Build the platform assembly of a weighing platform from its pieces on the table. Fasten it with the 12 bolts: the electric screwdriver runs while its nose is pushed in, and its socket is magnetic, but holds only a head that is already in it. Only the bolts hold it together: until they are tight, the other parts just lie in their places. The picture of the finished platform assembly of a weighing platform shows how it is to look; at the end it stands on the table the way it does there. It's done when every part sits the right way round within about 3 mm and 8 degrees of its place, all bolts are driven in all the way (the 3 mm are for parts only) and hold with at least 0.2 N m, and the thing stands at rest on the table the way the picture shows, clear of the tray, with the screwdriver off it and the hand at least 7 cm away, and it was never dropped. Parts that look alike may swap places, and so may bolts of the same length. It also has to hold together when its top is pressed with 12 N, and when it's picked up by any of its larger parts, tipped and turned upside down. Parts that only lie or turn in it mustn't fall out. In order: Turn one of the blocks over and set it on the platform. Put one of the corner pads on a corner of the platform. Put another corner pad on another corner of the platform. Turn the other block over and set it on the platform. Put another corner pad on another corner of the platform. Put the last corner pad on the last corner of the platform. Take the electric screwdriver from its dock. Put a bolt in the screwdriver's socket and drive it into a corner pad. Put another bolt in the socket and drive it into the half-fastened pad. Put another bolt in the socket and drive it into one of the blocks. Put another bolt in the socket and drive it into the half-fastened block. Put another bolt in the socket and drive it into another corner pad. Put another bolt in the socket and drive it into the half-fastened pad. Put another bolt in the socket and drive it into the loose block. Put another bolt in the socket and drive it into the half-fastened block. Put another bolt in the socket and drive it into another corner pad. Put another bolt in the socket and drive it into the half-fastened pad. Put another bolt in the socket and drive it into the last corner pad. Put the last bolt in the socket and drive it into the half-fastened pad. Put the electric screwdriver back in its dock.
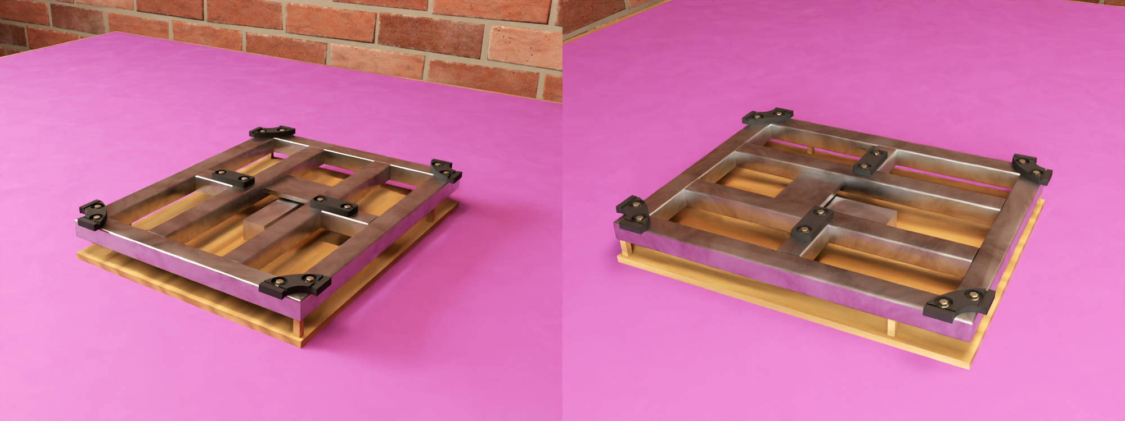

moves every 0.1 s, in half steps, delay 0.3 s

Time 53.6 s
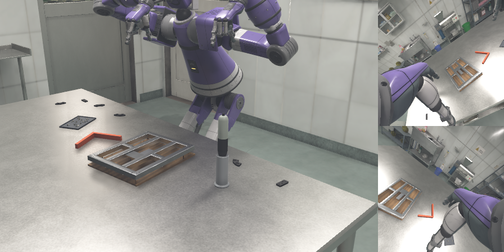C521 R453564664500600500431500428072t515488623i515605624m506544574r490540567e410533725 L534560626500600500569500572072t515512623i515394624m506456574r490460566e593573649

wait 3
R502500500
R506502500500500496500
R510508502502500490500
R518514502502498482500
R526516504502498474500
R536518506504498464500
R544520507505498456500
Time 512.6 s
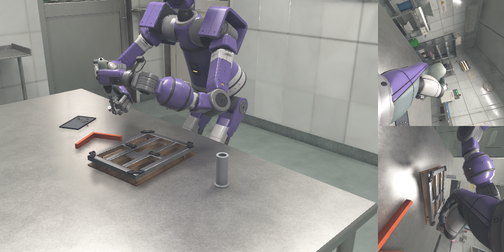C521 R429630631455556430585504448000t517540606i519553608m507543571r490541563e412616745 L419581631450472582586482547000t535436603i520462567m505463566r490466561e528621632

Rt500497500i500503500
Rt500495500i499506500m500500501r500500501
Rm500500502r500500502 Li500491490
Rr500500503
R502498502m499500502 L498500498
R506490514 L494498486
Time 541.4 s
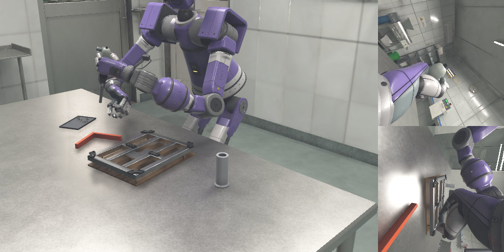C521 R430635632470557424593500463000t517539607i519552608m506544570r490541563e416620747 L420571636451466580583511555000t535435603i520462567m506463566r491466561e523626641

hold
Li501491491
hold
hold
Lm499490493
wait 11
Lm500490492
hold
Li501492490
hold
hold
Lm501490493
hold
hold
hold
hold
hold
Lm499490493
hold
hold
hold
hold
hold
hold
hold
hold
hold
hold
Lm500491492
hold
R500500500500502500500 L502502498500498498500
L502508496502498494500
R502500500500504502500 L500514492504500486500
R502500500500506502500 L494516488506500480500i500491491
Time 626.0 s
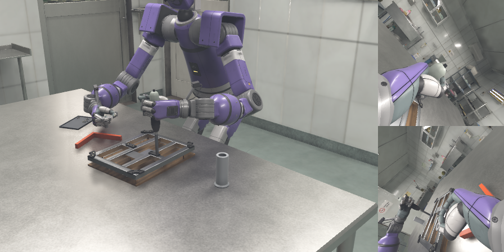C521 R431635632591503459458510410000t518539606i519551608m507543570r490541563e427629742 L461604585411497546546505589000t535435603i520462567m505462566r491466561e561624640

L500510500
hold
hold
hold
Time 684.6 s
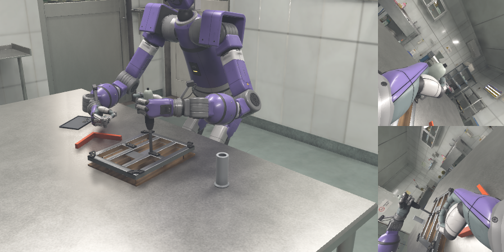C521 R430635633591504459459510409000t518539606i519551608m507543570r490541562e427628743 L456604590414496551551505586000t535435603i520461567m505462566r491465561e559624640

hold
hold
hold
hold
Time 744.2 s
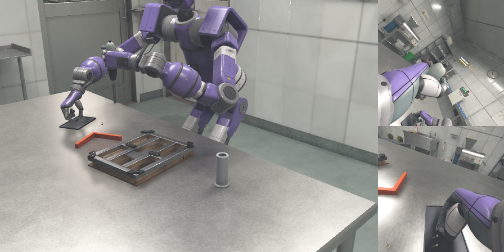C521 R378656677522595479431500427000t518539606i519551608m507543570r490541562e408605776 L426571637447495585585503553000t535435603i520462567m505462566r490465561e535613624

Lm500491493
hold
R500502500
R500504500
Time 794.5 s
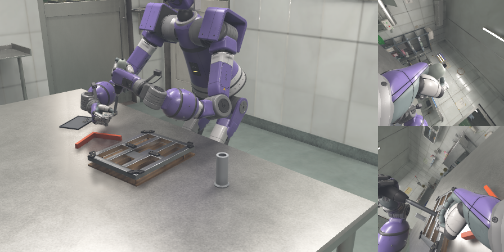C521 R431633632593506464464510407000t517540606i519553608m506543571r490541563e423625741 L438582638476469592593519530000t535435603i520461567m505462566r490465560e530628641

R500496500498510502500
R500498500498510502500
R502500500496512502500
R502500500496512502500
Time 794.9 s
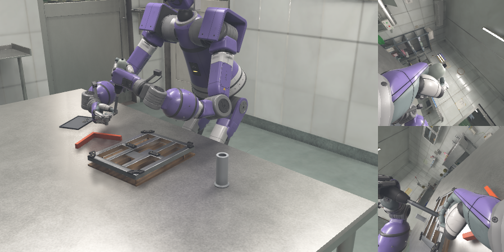C521 R431632632592506462462509408000t517540606i519553608m506543571r490541563e423626742 L438582638476469592593519530000t535435603i520461567m505462566r490465560e530628641

R500502502498510502500
hold
R500504502
R500506502
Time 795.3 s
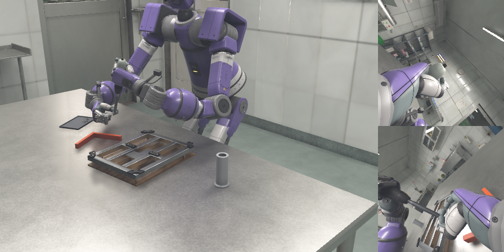C521 R431632631589507454454507412000t517540606i519553608m506543571r490541563e425628745 L438582638476470592593519530000t535435603i520461567m505462566r491465560e530628641

R500506502
hold
R500500500 Li500492491
Lr499490493
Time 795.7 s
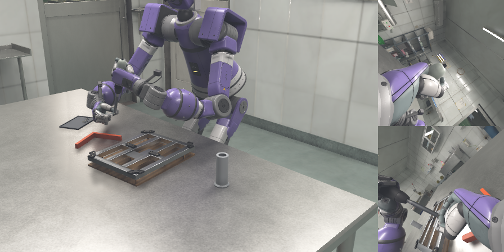C521 R431632632588507452452506413000t517540606i519553608m506543571r490541563e426628746 L438582638476469592593519530000t535435603i520461567m505462566r491465560e530628641

hold
hold
hold
Li501492491
hold
Lr498491493
hold
hold
hold
hold
Li502492491r500490493
hold
hold
hold
hold
Li501492491
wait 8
Li500492491
hold
hold
hold
hold
Li501492491
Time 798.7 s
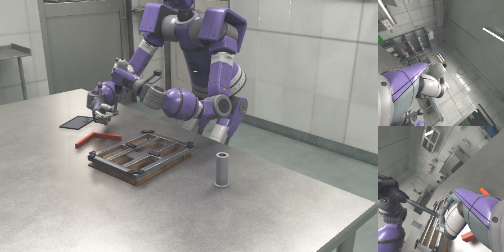C521 R431633632588507452452506413000t517540606i519553608m506543571r490541563e426628746 L438582638476469592593519530000t535435603i520461567m505462566r491465561e530628641

hold
hold
hold
hold
hold
hold
hold
Li502492491
hold
Lr498491493
hold
hold
hold
Li501492491
Lr500491493
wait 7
Li500492491
hold
hold
R500500500t501501500
Rt500501500i500499500
Rt500499500i500501500
Rt500498500i500502500 Li501492491
Rt500497500i500503500
Rt500496500i499506500m500500501r500500501
Rm500500502r500500502
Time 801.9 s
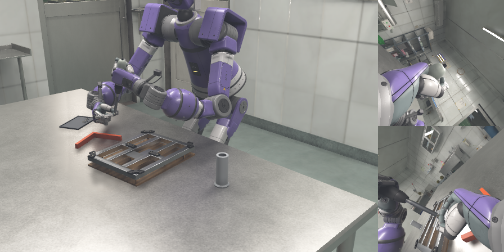C521 R431633632588507452452506413000t517540606i519553608m506543571r490541563e426628746 L438582638476469592593519530000t535435603i520461567m505462566r490465560e530628641

hold
R496500502m500500502r500500502 L504498500
R482498510496500504500 L514492492i502492491
R466498524492502510500 L528488482498498500500
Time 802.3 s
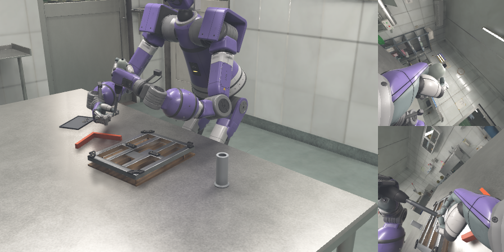C521 R431633632588507452452506413000t517536606i519557608m506543571r490541563e426628746 L438582638476469592593519530000t535435603i520461567m505462566r491465560e530628641

R455502543492506524500 L542492475496494498500
R447506561495510538500 L554498469496490496500
R443508575497518552500 L564502465496484496500
R445510581501526560500e483472606 L570506463494478494500
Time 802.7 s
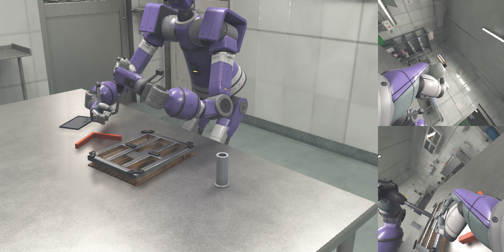C521 R427633634587509452451502413001t517535606i518559608m507543574r490541566e426628747 L441581636476470592593519531000t535435603i520461567m505462566r491465560e532627640

R451514583509530560500 L572508463494472492500i501492491
R455516583515532556500 L572510465494466490500e596492519
R463512577519530544500e499458590 L566510469494464488500
R469510566520526534500e533496560 L560508471494466488500
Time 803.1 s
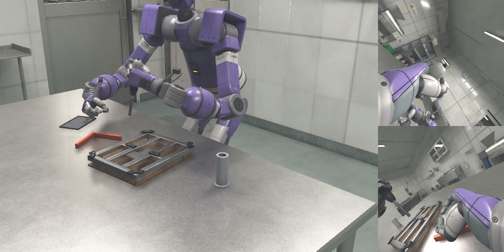C521 R415636649571537441443481420001t517535606i518559608m507543574r490541566e423624765 L454582628464474589589517541000t535435603i521461567m505462566r491465560e546627640

R465514564530528528500 L560508471494464488500
R459518571540532523500 L562512469496460486500
R451520575550534519500 L564514469496462486500i500492491
R449522575560534515500 L562518469498466486500
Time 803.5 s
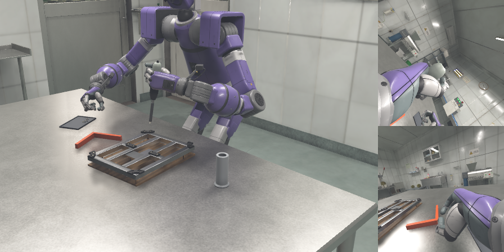C521 R405639665539566435435470430001t517535606i518559608m507543574r490541566e424617785 L467584620439481577577512563000t535435603i520461567m505462566r491465560e566625645

R449524571566532515500 L556524469498470488500
R455526563566526513500 L548528475500476490500m501491493
R467532550556520511500 L534532484500482494500
R475534538542514509500 L522534488500490496500i501492491
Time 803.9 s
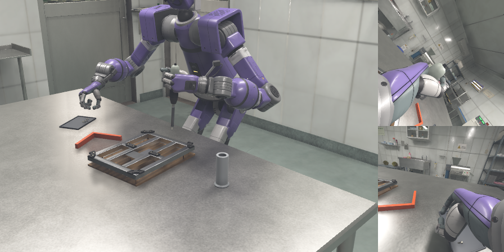C521 R395644682514589457423482438001t517535606i518559608m507543574r490541566e429618789 L480588613418491557557507582000t535435603i520461567m505462566r491465560e582621655

R484534524526508504500 L512532492500496498500m500491493
R492532512514504502500 L506530498500498498500
R498524504 L500520502
hold
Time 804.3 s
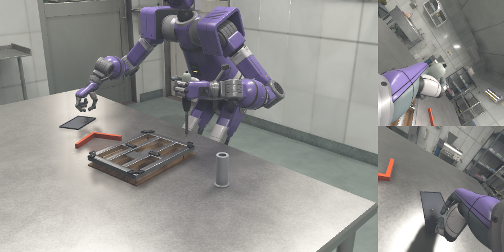C521 R386651694501600494415498447001t517535606i518559608m507543574r490541566e423617783 L488595608411495545545504589000t535435603i520461567m506462566r491465560e587621663

hold
hold
Lm499491492
hold
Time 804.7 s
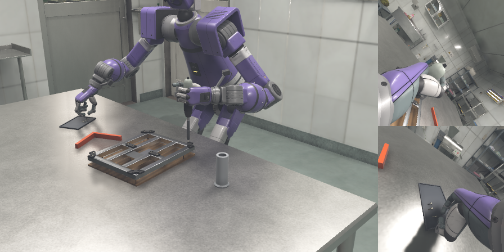C521 R385655696500600500414500449001t517535606i518559608m507543574r490541566e423618782 L488599608410495544544504590000t535435603i520461567m506462566r491465560e586623666

hold
Li502492491
Lr499491493
hold
hold
Li501492491
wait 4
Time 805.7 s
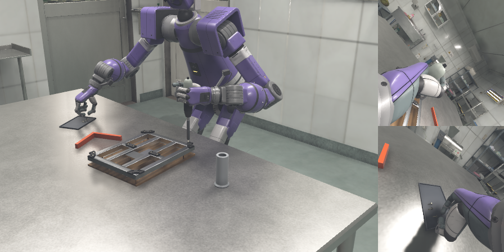C521 R385655696500600500414500448001t517535606i518559608m507543574r490541566e423618782 L488599608410495544544504590000t535435603i520461567m505462566r490465560e586623666

Lm500491493
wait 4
Li500492491
hold
hold
hold
Lm501491492
Li501492491
hold
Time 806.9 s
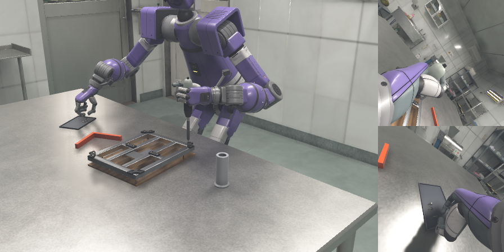C521 R385655696500600500414500448001t517535606i518559608m507543574r490541566e423618782 L488599608410495544544504590000t535435603i520461567m505462566r490465560e586623666

hold
hold
Lm500491492
hold
hold
Lm499491493
hold
Li502492491
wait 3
Li501492491m500491492
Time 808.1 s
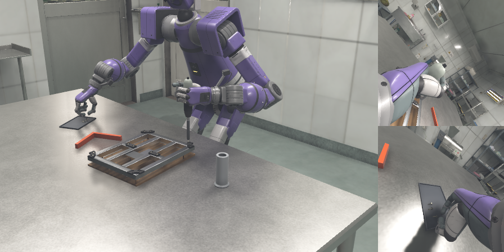C521 R385655696500600500414500448001t517535606i518559608m507543574r490541566e423618782 L488599608410495544544504590000t535435603i520461567m505462566r490465560e586623666

hold
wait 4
R502502498
R506510490 L502500498
R508516484 L504502498
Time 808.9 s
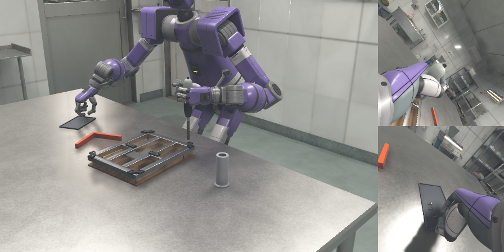C521 R385655696500600500414500448001t517535606i518559608m507543574r490541566e423618782 L488599608410495544544504590000t535435603i520461567m505462566r490465560e586623666

R506516488 L502504498i500492491
R502512496 L500504500
R502512500 L500504502
R500510502 L500504502
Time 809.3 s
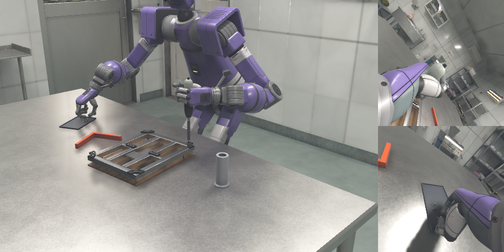C521 R387658694500600500414500449001t517535606i518559608m507543574r490541566e424620780 L489600607410495544544504590000t535435603i520461567m505462566r490465560e585623666

L500504500i501492491
L500504500
L500502500
hold
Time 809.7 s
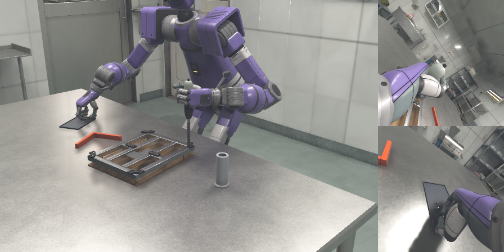C521 R387660694500600500414500448001t517535606i518559607m507543574r490541566e425621780 L489601608410495544544504590000t535435603i520461567m505462566r490465560e585624667

Rt500501500i500500501
Rt500505500i500496500 Lm501491493
hold
Ri500495500 Lr499490493
Ri500496500
Rt500502500i500496500
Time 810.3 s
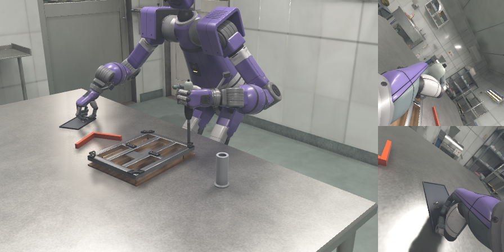C521 R387660694500600500414500448000t517536606i518558608m507543574r490541566e425621780 L489601607410495544544504590000t535435603i520461567m506462566r490465560e585624667

Rt500503500 Li502492491m500491492
Rt500499500i500499500
Rt500500499m500500499r500500499
Rt500501499i500498499m500500498r500500498 Li501492491m499491492
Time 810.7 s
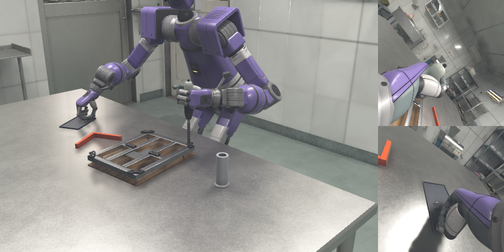C521 R387660694500600500414500449000t517540606i519553608m507543574r490541566e425621780 L489601607410495544544504590000t535435603i520461567m506462566r490465560e585624667

hold
R502502500m500501498r500500498
hold
hold
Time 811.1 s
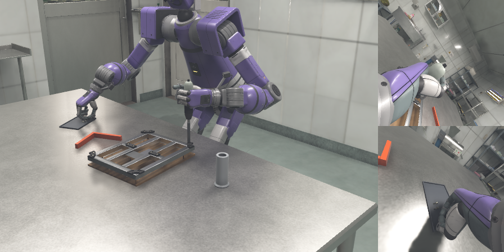C521 R387660694500600500414500449000t517540606i519553608m507543573r490541565e425621780 L489601607410495544544504590000t535435603i521461566m506462566r490465560e585624667

R500502500
hold
R500496500 L500502500
R500482500 L500506500
R500466498500496500500 L498510502
R504452492500484500500 L496514502
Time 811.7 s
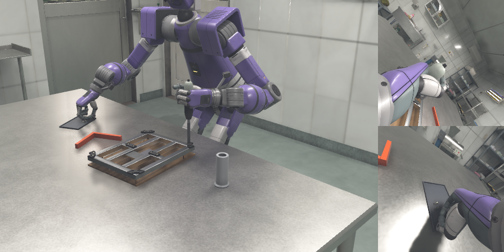C521 R387660694500600500414500449000t517540606i519553608m507544571r490541563e425621780 L489601607410495544544504590000t535435603i520461566m505462566r490465560e585624667

R512448482500468500500 L496516502i500492491m500491493
R520448466502452500500 L496512500500500498500
R529454454502442502500
R537464447502438504500
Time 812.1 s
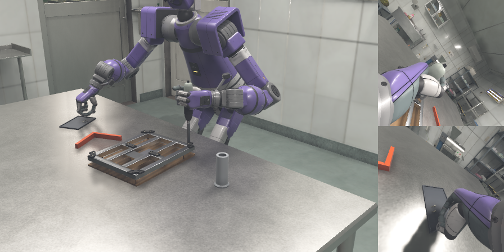C521 R387653693500600500417500444000t517540606i519553608m507544571r490541563e422618780 L489603608410495544544504590000t535435603i520461567m505462566r490465560e584625667

R543474441502434504500
R543482439502434504500 L502508498
R543486439502434506500 Li501492491
R543490439500436508500
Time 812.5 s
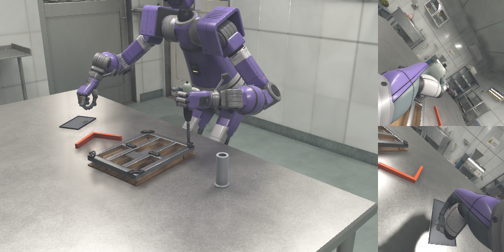C521 R392644686498600501441500419000t517540606i519553608m507544571r490541563e415613777 L488603608410497544544504590000t535435603i520461567m505462566r490465560e584624667

R543492439500436510500 Lm500491492
R545492439498436512500
R545492439496436514500
R545492441494436518500
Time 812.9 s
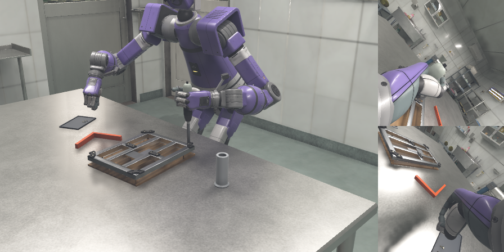C521 R402640672492600501492500400000t517540606i519553608m507544571r490541563e410612767 L488604608410497544544504590000t535435603i520461567m505462566r490465561e584624667

R545490443490438520500
R543492443486440520500 L502508498
R541494445480442522500
R539494449476446524500 Lr500491493
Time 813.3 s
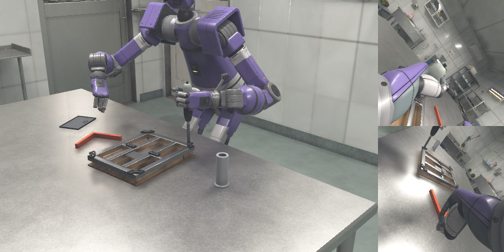C521 R412639658482598492540500408000t517540606i519553608m507544571r490541563e408611753 L488604608410497544544504590000t535435603i520461567m506462566r490465561e584624667

R539496451468448526500
R533498456462454527500
R530500464458462525500 L500508500
R526500472454472523500
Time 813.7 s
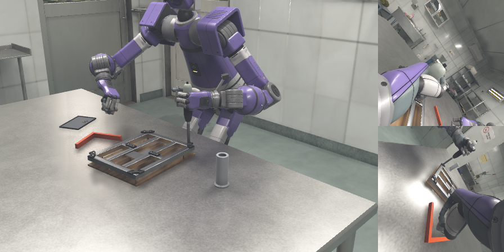C521 R421637646473591470575500434000t517540606i519553608m507544571r490541563e408611744 L488604608410497544544504590000t535435603i520461567m506462566r491465561e584624667

R522502476456482521500 Lr499491493
R516500478468490514500
R512500482482494508500 L502508498
R506500490492498502500
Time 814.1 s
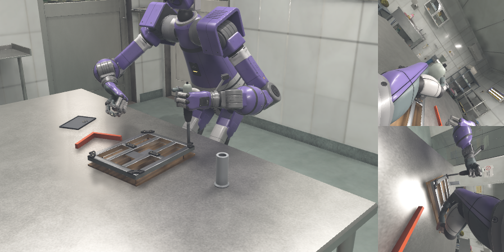C521 R427636636471571436591500458000t517540606i519553608m507544571r490541563e411615746 L488604608410497544544504590000t535435603i520461567m506462566r491465561e584624667

hold
R500500500
Lr498491493
L500508498
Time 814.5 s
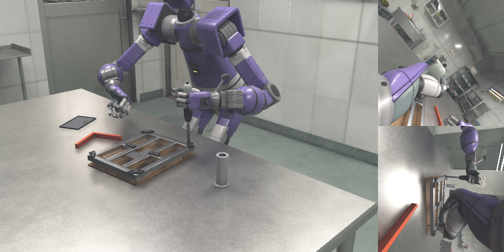C521 R430635632470558424593500463000t517540606i519553608m507544571r490541563e413618747 L488604608410497544544504590000t535435603i520461567m506462566r491465561e584624668

Li501492490
hold
hold
hold
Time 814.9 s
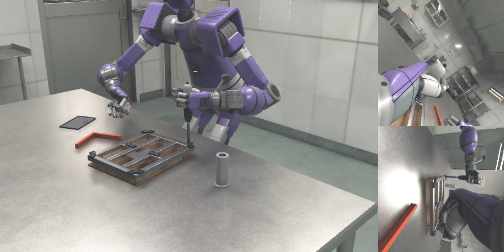C521 R430635632470558424593500463000t517540606i519553608m507544571r490541563e413618747 L488604608410497544544504590000t535435603i520461567m506462566r490465561e584625668

hold
L502508500
Lr500491493
hold
